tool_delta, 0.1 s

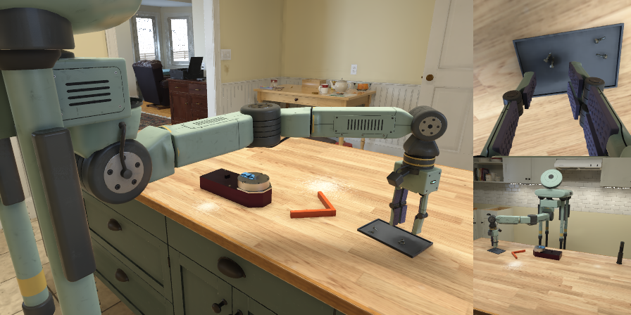R 413 404 698, 0 100 0, -44 0 90, 40. Base. Camera 1222, 0 32 95, 100 1 0

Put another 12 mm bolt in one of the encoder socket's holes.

R500500504 B500500500
